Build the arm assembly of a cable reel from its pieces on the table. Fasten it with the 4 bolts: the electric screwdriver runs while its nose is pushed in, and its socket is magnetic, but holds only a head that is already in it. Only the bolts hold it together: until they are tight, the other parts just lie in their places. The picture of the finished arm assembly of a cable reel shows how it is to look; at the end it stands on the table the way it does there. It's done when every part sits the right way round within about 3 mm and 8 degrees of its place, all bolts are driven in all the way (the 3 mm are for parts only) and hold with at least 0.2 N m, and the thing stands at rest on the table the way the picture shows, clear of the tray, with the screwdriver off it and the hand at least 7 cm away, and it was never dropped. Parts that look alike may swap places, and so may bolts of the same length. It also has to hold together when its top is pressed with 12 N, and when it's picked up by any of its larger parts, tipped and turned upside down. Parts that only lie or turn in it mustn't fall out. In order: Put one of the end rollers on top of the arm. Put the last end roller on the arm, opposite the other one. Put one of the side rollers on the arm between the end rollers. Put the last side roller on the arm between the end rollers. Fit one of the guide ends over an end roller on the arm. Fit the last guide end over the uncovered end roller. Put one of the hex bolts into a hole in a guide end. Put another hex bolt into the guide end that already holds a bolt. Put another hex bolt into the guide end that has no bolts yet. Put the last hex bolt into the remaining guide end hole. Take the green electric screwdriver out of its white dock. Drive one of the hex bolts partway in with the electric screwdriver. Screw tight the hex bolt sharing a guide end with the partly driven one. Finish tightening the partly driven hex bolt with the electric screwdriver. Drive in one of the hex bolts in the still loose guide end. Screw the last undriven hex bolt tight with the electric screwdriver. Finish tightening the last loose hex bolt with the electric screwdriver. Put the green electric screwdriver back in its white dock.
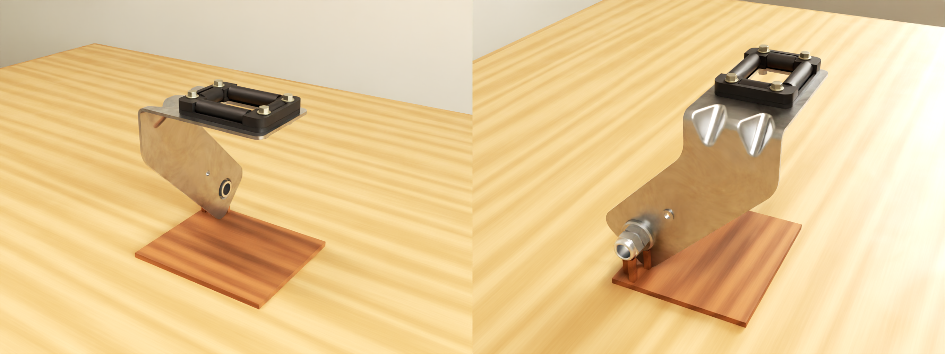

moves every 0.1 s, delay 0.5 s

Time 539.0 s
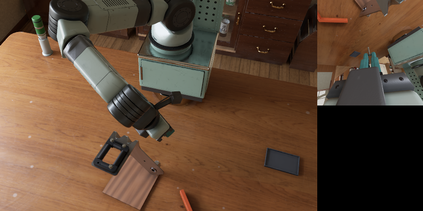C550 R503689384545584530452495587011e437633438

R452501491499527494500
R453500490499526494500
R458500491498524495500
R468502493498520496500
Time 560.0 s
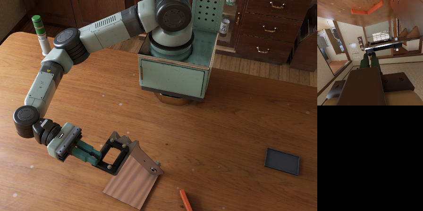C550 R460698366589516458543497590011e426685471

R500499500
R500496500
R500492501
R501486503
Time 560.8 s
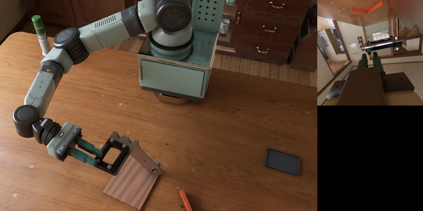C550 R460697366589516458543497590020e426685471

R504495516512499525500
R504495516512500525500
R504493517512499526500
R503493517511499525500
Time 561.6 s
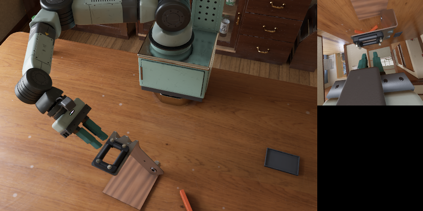C550 R463690376566568469543498590020e421647476

R500491515511500524500
R500492513509500520500
R501493512507500516500
R501494509505500511500
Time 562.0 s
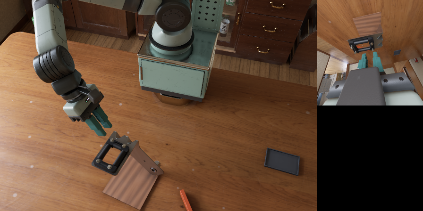C550 R465686385536592484543499590020e429619473

R500496505504500507500
R500498502502500503500
hold
hold
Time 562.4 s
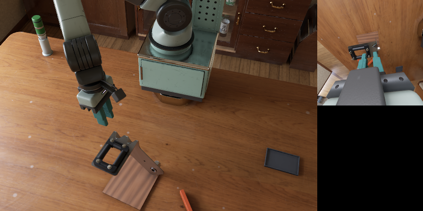C550 R465683390507600497544500590020e440602468

hold
hold
hold
R499501499500501501500
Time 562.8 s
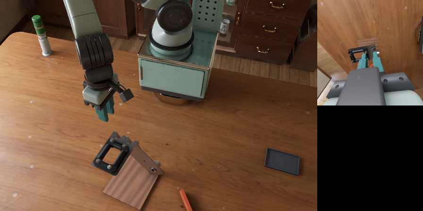C550 R465681392500600500544500590020e443599467

R498502497499502502500
R496504494498504504500
R493505490497506506500
R491506487496508507500
R490506484494510508500
R488506481491511510500
R487505478489511511500
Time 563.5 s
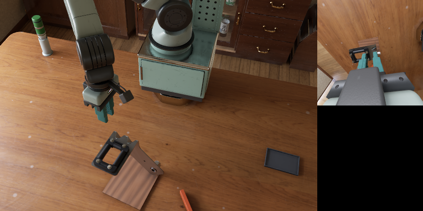C550 R464682391498600499546502589020e444598466

R487503475488512510500
R488501473486512509500e517490486
R489498471483511509500
R491494470481510508500e524486487
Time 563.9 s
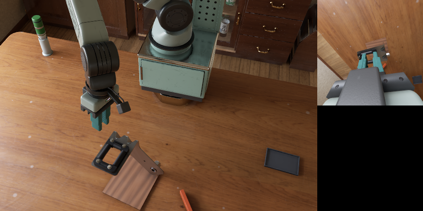C550 R459685384484598491557516580020e448595461

R494491469480508506500e526485487
R497487469480506504500e527485489
R501485470480505502500e528486490
R506483472480504499500e528486492
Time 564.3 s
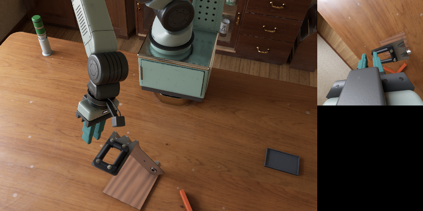C550 R454686372468591476566540563020e455591455

R511481474481502496500e529486495
R514481478483500494500e529486497
R516482482485499493500e528487499
R518482486488497491500e527488501
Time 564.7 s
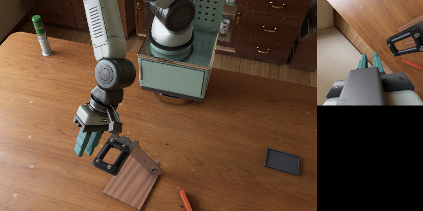C550 R452681359459579455569560542020e466585450

R518485491493494491500e526488503
R515490497499490495500e523490503
R509497504504486500500e518493503
R502503509509484505500
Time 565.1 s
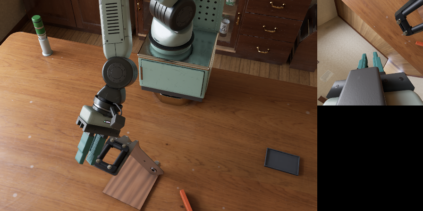C550 R458673349464568436574563525020e479580448

R495507514512484508500
R491508517513485509500
R489509520513487509500e506498500
R487508522514489509500
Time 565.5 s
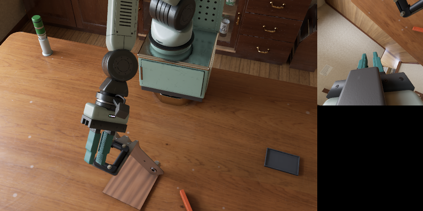C550 R464669347479568430574558534020e489575449

R484507523514491508500
R486504520512493507500e504499501
R486503518510495506500
R488502515508496505500
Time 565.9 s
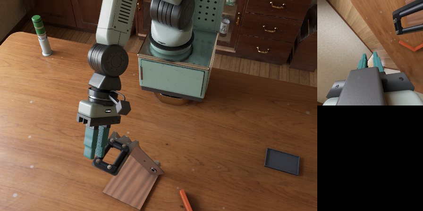C550 R462671353484577438559558556020e492575449

R491501512507497504500
R494501509505498503500
R497500505
hold
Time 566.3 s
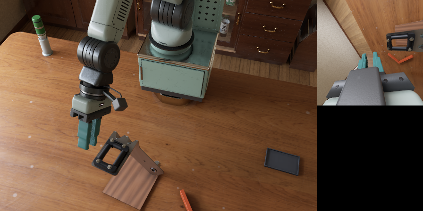C550 R456674362482585451544552573020e494574449

R500500500
hold
hold
hold
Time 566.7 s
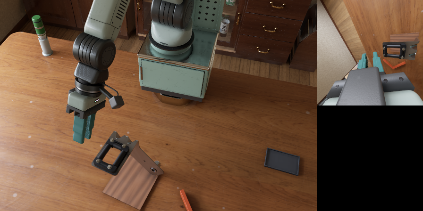C550 R452674367479588458539547579020e495574450

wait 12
R499500501500500500540
R497501508501498500500
R493502517502496500500
R487503528502493499500
R483505537503490499500
R480506543503489499500
R480505544504488498500
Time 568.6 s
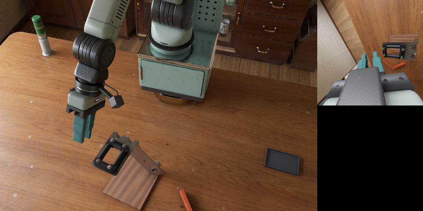C550 R452675368479588458538547580020e495573450

R478505547504488498500
R480504545504487499500
R480506547505487500500
R481506547505487500500
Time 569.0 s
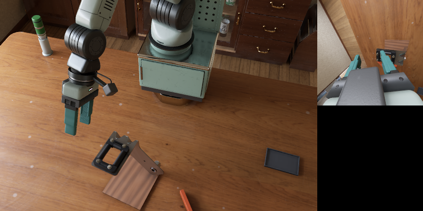C550 R447676379484590459530544584060e490572457

R480506546505487499500
R478506547504487499500e485503517
R479505545504489500500
R479505547504490501500
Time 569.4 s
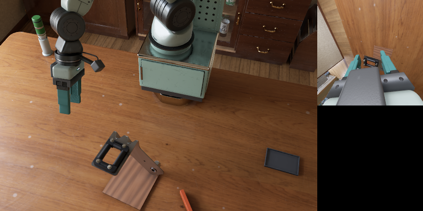C550 R438678398493592462516539591060e484571467

R479505545503491501500
R479505546503491500500
R480505546504490500500
R480506545504489501500
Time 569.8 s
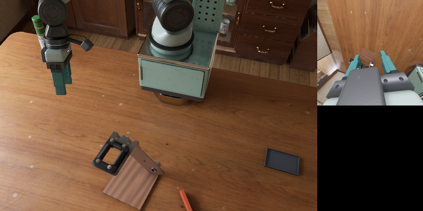C550 R430680418500594467498533594060e479571474

R480506546504489501500
R480506546504489501500
R478506546504489501500e485509517
R477507546504489502500
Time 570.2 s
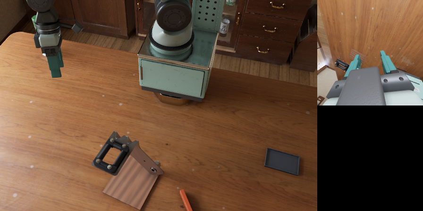C550 R421682439504596472484529594060e474573481

R477506547504489502500
R477505547504489502500
R478505546503489502500
R478505545503489502500
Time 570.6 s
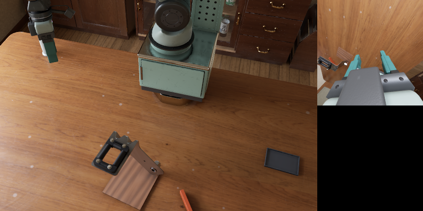C550 R411685461507597479466523591060e467577489

R478505546504489502500
R479506546504489502500
R479506547503489503500
R478505547503489503500
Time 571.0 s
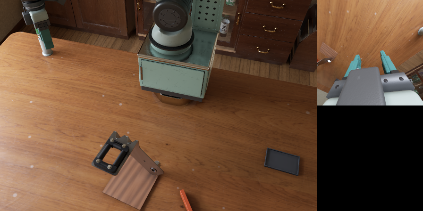C550 R402687479508598484452517586060e462580494

R477505545503489503500
R477506544503489503500
R477507543503489503500
R477507542503489503500
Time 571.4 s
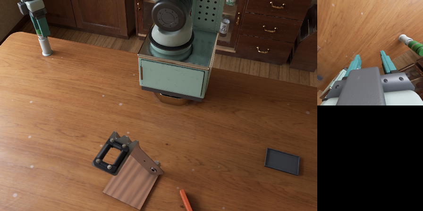C550 R393690499507599490438512577060e456585501

R481507538502490503500
R486507530502491503500
R490508521502493502500
R494508510501496502500e498508509
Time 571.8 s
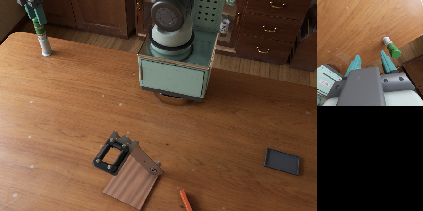C550 R382692521504600496424506565060e449595511

R498506505
hold
hold
hold
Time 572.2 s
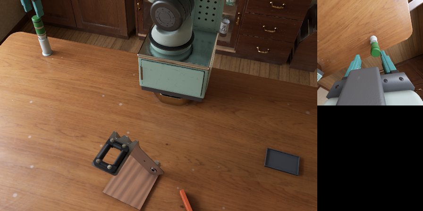C550 R375695535501600499416502554060e446601517

hold
hold
hold
hold
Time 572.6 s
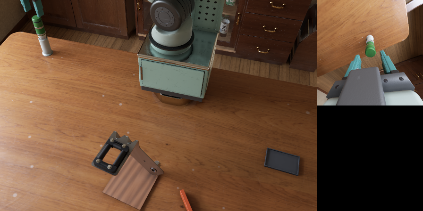C550 R374698538499600500414500551060e445603519

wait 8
R500505500
R499513500
R499520500
R499523500
R500523500
R500522500
R500520500
R500520499
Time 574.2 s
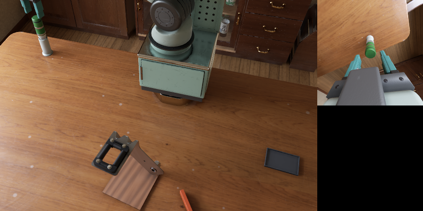C550 R373700538499600500414500551060e444605520

R501517499
R501512500
R500508501
R500507501
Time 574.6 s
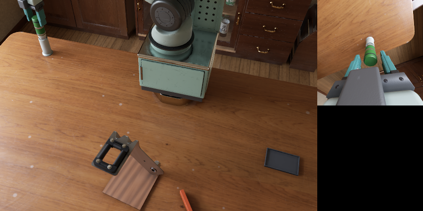C550 R373710538500600500414500551060e441609521

R500506500
R500506500
R500504500
R500502500
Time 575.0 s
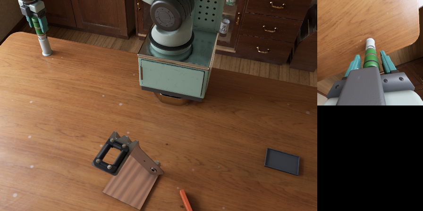C550 R374717538499600500414500551060e439613521

R500500500500500500460
R500500500500500500460
R500500500500500500460
hold
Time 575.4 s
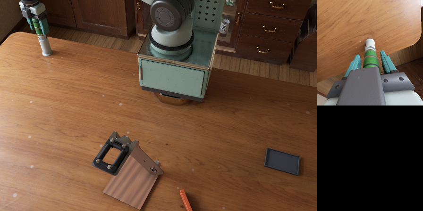C550 R374720538499600500414500551060e439615522

R500500500500500500460
R500500500500500499490
R500500500500500499490
R501500500500500500490
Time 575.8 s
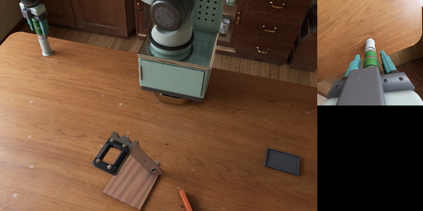C550 R374720538499600500414500551059e438615522

hold
hold
hold
hold
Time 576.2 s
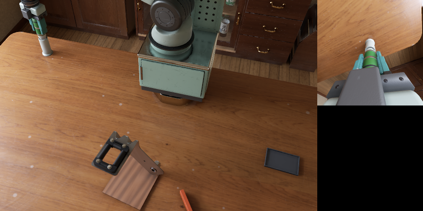C550 R373720538500600500414500551038e438615521

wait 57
R500498500
R501495500
R501491500
R500487499
R499480499
R500469500
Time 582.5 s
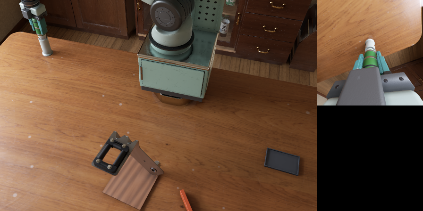C550 R373720538499600500414499551038e439615522

R500459501
R499451501
R502450495
R509457483
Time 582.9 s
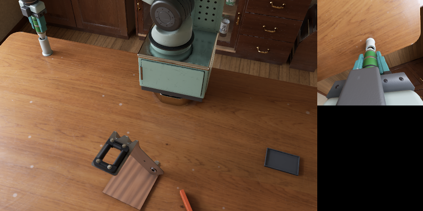C550 R374715537500600500414500551038e440612521

R516468470
R520479460
R523488456
R524492455
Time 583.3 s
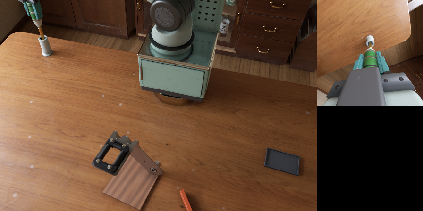C550 R374699538500600500414500551038e444605519

R525492453
R524492454e518481482
R524493454
R524493455
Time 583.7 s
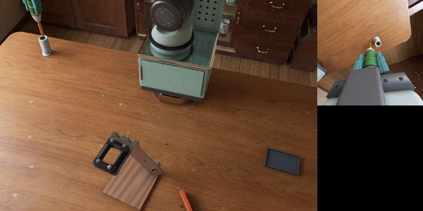C550 R382686521499600500414499551038e454590510

R524493453
R524493455
R523491456
R523489456
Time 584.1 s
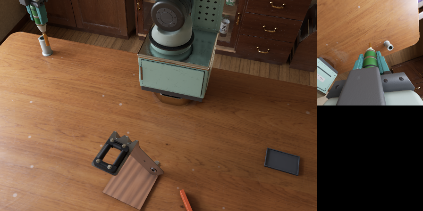C550 R393684502500600500414500551038e462581501

R524489454
R524490454
R524491453
R524491453
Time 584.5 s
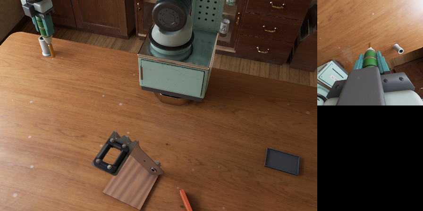C550 R402681484499600500414499551038e467576494

R525491454
R525492455
R524492455
R524491455
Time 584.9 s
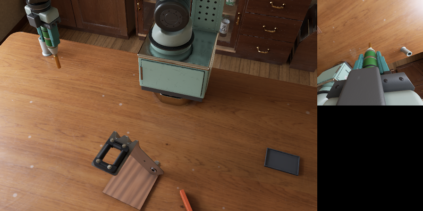C550 R413677462499600500414500551038e477572484

R524491455
R523492455
R523492455
R523493456e496503488
